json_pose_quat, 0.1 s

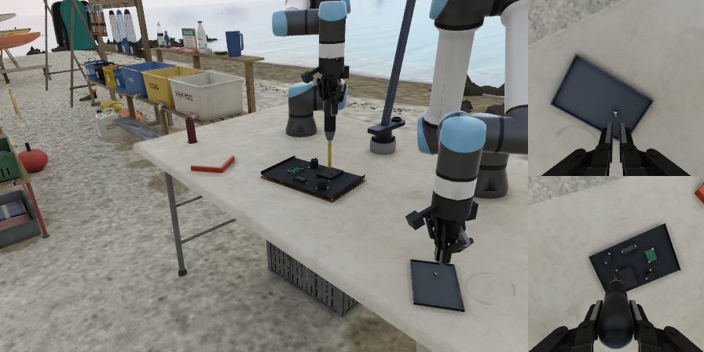R 389 76 276, 1 -1 -100, -26 -97 0, 36. L 546 563 63, 0 0 -100, -40 -92 0, 8. Camera 1263 898 590, -54 -73 -41, -79 61 -6
{"right": {"position": [0.389, 0.076, 0.276], "rotation": [0.002, 0.992, -0.130, 0.005], "gripper": 0.036}, "left": {"position": [0.546, 0.563, 0.063], "rotation": [0.002, 0.979, -0.203, 0.001], "gripper": 0.008}}

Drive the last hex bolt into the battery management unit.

{"right": {"position": [0.389, 0.076, 0.277], "gripper": 0.021}, "left": {"rotation": [0.002, 0.979, -0.204, 0.001], "gripper": 0.009}}
